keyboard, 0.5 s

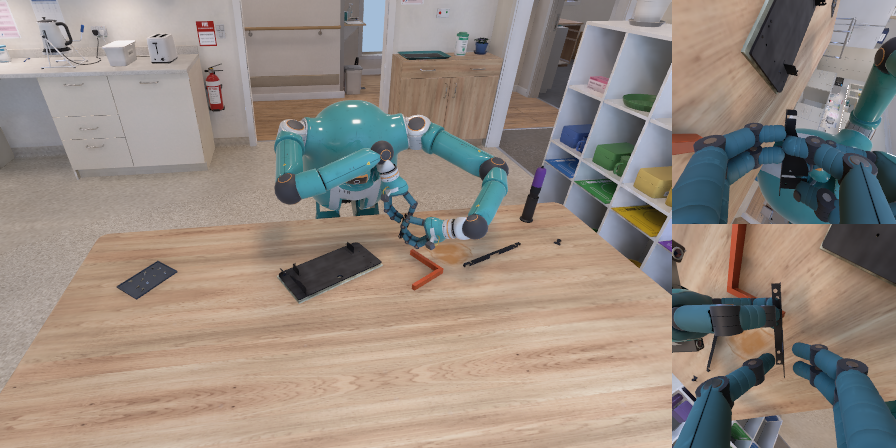R 225 698 1110, 37 93 -6, -83 36 43, 18, tips 0 -18 145, 12 17 147, -12 17 147. L 217 732 1064, -80 39 46, -42 -91 6, 0, tips 0 7 129, 12 -6 131, -12 -6 130. Base. Camera 1586, 0 55 84, 100 0 0

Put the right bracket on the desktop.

R> d1 f2 x7 thumb 0 4 0 index 0 -5 0 middle 0 -5 0 L> middle 0 0 1
